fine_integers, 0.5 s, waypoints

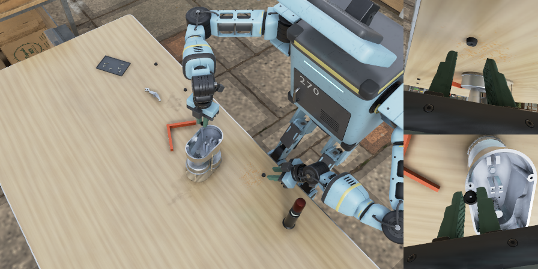R 448 -226 225, 0 0 -100, -34 94 0, 16. L 296 45 53, 23 -63 -74, 94 34 0, 34. Base. Camera 926 408 1327, -33 -45 -83, -80 59 0
44772,-22594,22531,5470,-30932,20,1638,29621,4484,5342,14289,20339,-5503,3420,0,0,0

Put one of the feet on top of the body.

44770,-22598,21549,5466,-30902,-34,0,29622,4484,5343,14287,20357,-5499,3420,0,-1,0
